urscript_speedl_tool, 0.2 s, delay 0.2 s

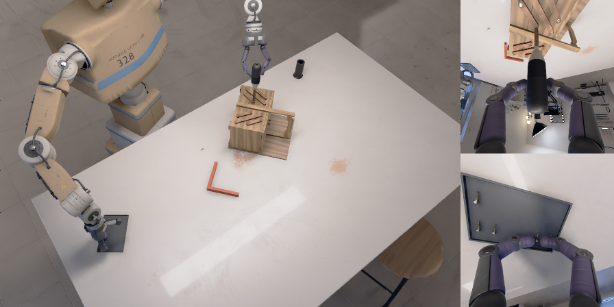R -455 1362 500, 1 100 -8, 21 -8 -98, 8, tips 0 -12 130, 0 12 130. L 104 1043 1053, 8 77 -63, 99 2 14, 28, tips 0 22 145, 0 -23 146. Base. Camera 2135, 0 84 55, 100 0 0

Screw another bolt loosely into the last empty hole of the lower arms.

speedl(in_tool([0.000, 0.000, 0.000, 0.00, 0.00, 0.00]), a=5) # right
rq_move(240) # right
set_thumb([0.000, 0.000, 0.000]) # right
set_index([0.000, 0.000, 0.000]) # right
speedl(in_tool([0.005, 0.002, 0.006, 0.00, 0.00, 0.00]), a=5) # left
rq_move(229) # left
set_thumb([0.000, 0.000, 0.000]) # left
set_index([0.000, 0.000, 0.000]) # left
set_base([0.000, 0.000, 0.00])
